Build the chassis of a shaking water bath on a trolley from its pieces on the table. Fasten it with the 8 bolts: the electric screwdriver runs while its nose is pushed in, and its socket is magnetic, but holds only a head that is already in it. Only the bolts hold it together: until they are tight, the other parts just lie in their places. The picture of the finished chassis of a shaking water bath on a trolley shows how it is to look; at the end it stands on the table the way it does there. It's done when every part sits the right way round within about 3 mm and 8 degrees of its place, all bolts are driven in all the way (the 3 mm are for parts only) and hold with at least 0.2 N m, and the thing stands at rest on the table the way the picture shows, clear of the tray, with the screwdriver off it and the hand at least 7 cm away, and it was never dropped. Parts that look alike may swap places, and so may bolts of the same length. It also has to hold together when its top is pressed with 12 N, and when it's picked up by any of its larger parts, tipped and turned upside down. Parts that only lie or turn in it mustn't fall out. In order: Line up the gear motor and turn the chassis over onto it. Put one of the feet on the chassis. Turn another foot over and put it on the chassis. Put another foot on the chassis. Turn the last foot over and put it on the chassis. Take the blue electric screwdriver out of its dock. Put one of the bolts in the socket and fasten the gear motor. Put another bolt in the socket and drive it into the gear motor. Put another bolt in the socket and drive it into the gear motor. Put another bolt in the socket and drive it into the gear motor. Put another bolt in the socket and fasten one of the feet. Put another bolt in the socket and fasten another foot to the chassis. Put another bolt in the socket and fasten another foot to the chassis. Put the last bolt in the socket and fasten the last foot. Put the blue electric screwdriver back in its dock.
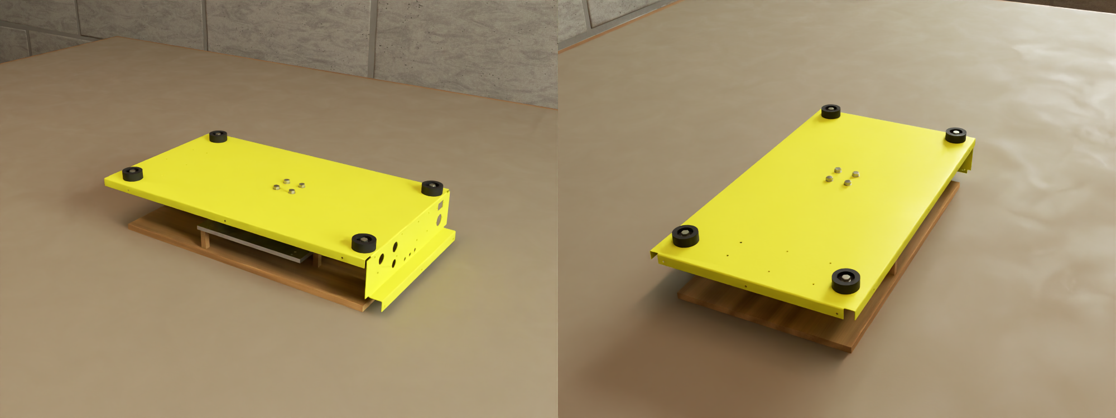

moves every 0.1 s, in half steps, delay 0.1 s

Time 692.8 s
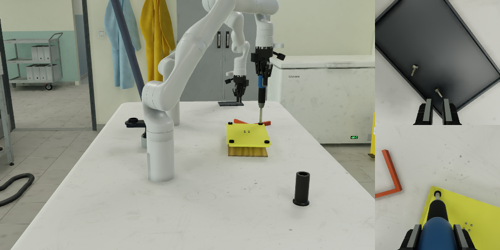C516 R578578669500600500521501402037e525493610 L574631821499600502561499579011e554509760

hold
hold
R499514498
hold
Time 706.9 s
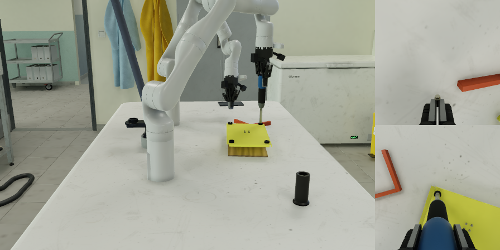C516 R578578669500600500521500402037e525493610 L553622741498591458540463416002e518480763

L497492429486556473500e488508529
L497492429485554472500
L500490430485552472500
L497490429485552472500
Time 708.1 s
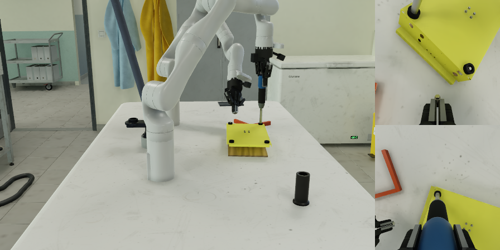C516 R578578669500600500521500402037e525493610 L554615692494578437417461460002e524493779

L512492428484546461500
L513494430485544463500
R499516498 L511498435486540464500
L511508447489532470500
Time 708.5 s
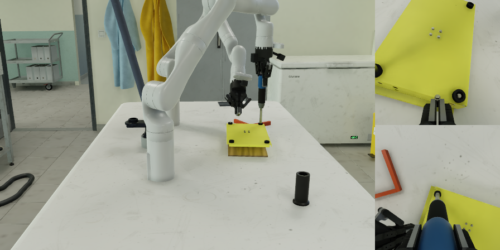C516 R578578669500600500521500402037e525493610 L557613676492572431401485496002e535503782

L507520467492520477500
L504528482495512487500
L499530494
L499526498
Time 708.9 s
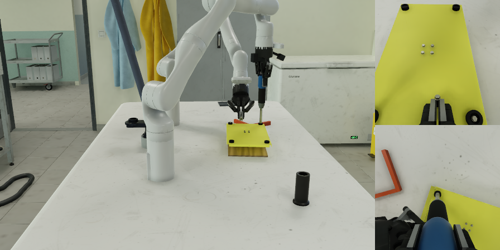C516 R578578669500600500521501402037e525493610 L558617669492569428401500511002e542512782

L500520500
L500514500
L500516500
L501520502
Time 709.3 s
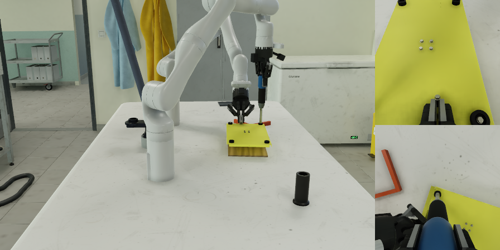C516 R578578669500600500521501402037e525493610 L558620669492569428401500511002e543513783

L501522502
hold
hold
hold
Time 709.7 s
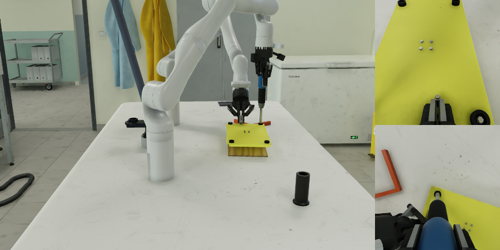C516 R578578669500600500521500402037e525493610 L558620669492569428401500511002e543514783

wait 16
R499514498
R500510500
R500504500
R500498500
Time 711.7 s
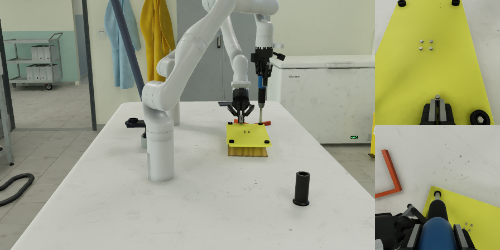C516 R578578669499600500521500402036e525493610 L558620669492569428401500511002e543514783

R500492500 L501520502
R502484499 L501516502
R500476500 L503506505
R500466500500500500500 L503492510
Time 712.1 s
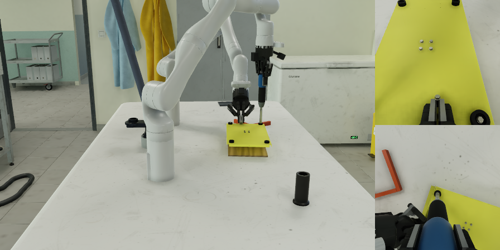C516 R578576669499600500521500402036e525493610 L558620669492569428401500511002e543514783

R497464499504500500500 L506478524503496501500
R491474496512500501500 L509466534
R485474490521500501500 L513470547500496500500
R480474488527500500500 L519478558500496500500
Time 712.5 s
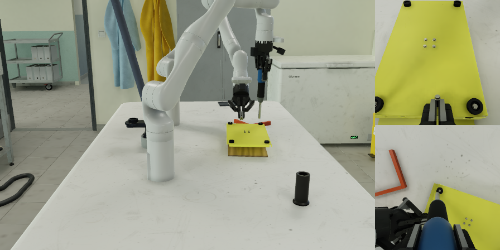C516 R577570668499600508521508403036e522487603 L560615676494570429400500508002e535509787

R474476484529500499500 L522484563498496501500e451494537
R471476484530500500500 L521488566498494501500
R472472481531500499500 L520490564500494500500
R474472480531500499500 L514492558500496500500
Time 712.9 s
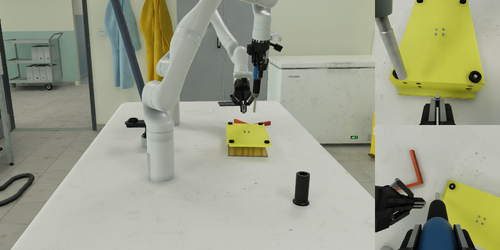C516 R571566664500595530521529407036e514475586 L564612690497569428400500504002e524508795

R476474483530500500500 L510492545500496500500
R479480486528500501500 L507494530
R480484488527500500500 L506496515
R482484487524500499500 L503498505
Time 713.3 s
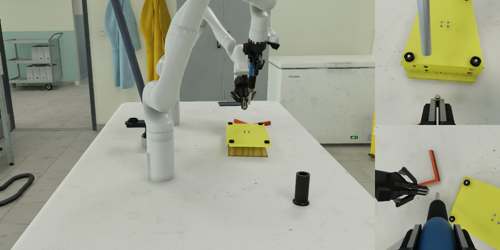C516 R566562661500587549521548415036e507470573 L566610697498569428400500502002e519508798

R485488492516500501500
R491494496510500502500
R496500500
R501500502503500501500
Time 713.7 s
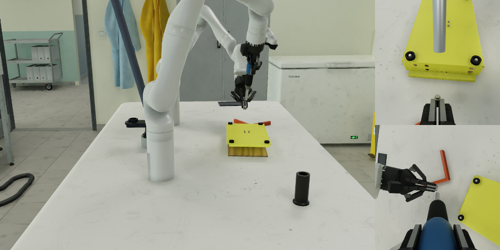C516 R563561660500583556521555419036e504468569 L566610697498569428400500502002e519508798

hold
R500500500502500499500
hold
hold
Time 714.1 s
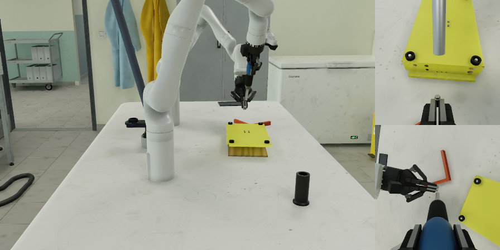C516 R564561660500582557521555419036e505468569 L566610697498569428400500502002e519508798

hold
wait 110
R500504504
R499514512
R499526519
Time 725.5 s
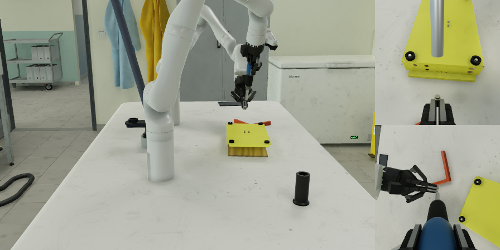C516 R564563662500582557521555419036e506469570 L566610697498569428400500502002e519508798

R501532524
R503532523
R499524521
R500514513
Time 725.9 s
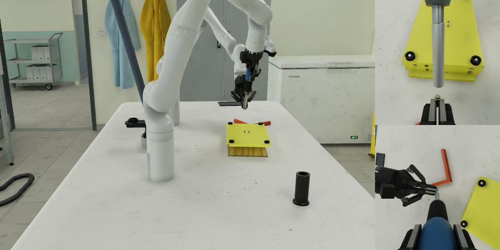C516 R564569666500582557521555419036e510471573 L566610697498569428400500502002e519508798

R500508509 L500498500
R500504504
R499502503
hold
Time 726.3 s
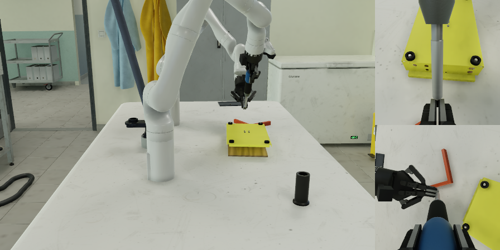C516 R564571668501582557521555419036e511471574 L566610698498570428400500502002e519508798

hold
L500498500
R499500503
hold
hold
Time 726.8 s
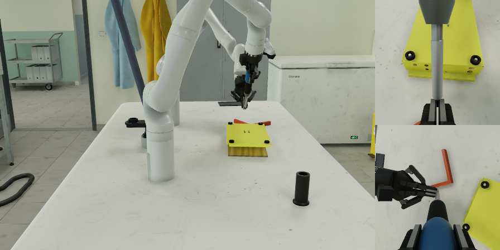C516 R564571668500582557521555419036e511471574 L566610698498570428400500502002e519507798

hold
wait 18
R498502501502496499500
R498502501502484490500
R498504501501472481500
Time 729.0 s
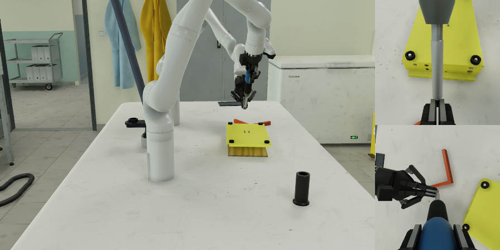C516 R564571668501582557524555420036e511471573 L566610698498570428400500502002e519507798

R498502501501466477500
R500500500501464477500 L502498499500500500500
R500498500499462476500 L500500500
R498500501500464475500 L500500500
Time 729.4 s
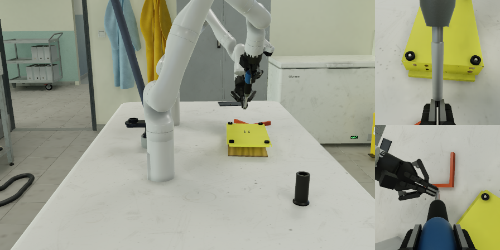C516 R563571668501582557553548430036e513472571 L566610698498570428400500502002e519507797

R498500501500464475500
R500498500500464478500
R501498502500464478500
R498500501501464477500
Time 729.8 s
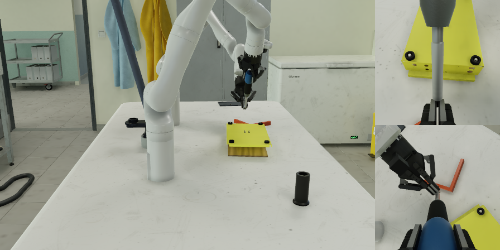C516 R563571668501582557578535448036e514472569 L566610697498570428400500502002e519507797

R498498501500464475500
R498498501499464476500
R500498500500466478500
R500500500501468479500
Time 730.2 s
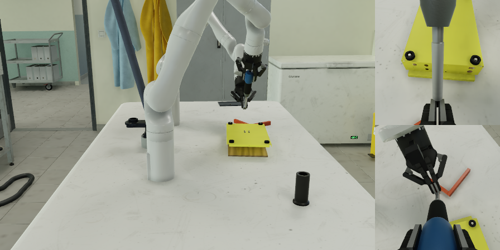C516 R562571668502582557594518471036e516472568 L566610698498570428400500502002e519507797

R498500501502486490500
R499498503500504504500
R499500503501512511500
R499502503500510509500
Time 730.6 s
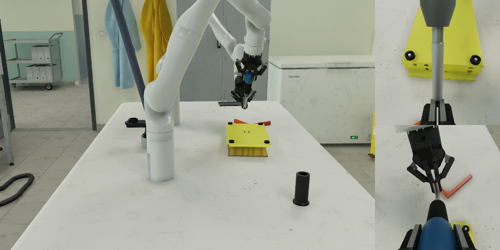C516 R563571668501582557596514477036e516473568 L566610698498570428400500502002e519507798

R498502501501506506500
R498500501
hold
hold
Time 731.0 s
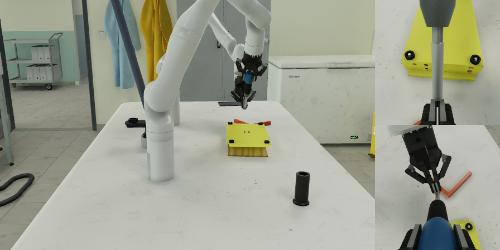C516 R563572668501582557595517473036e516473568 L566610698498570429400500503002e519507797

hold
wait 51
L501500497500500500514
L501500497500500500507
hold
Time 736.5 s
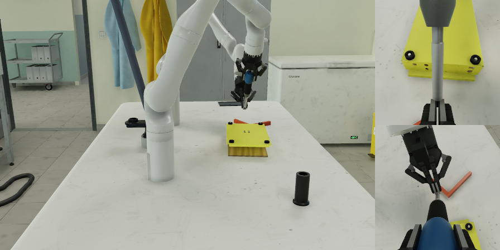C516 R562572668501582557595517473036e516473568 L566610697498570429400500502008e519507797

hold
R501498502502500499500 L498498501
R499494498501496497500 L498494505
R500490491500492496500 L500488513498498501500
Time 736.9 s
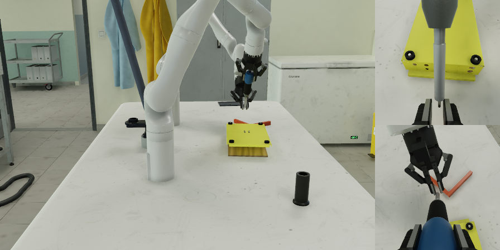C516 R562572668501582557595517474036e516473568 L566610698498570429400500503013e519507797

R498486479496490493500 L502482526500496504500
R494480463494490492500 L501482536503492510500
R481480442487490493500 L497486547507482517500
R473482426480494497500 L497494558508472525500
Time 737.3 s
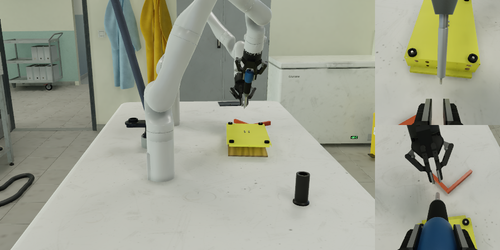C516 R561569662501585553597511480036e510470565 L566606704498571429400495497013e513502797

R465484417475498500500 L497502563510464533500
R464482410473500500500 L499508566511456537500
R460486406473500500500 L499510568513454538500
R459490404470500500500 L500512570513454538500
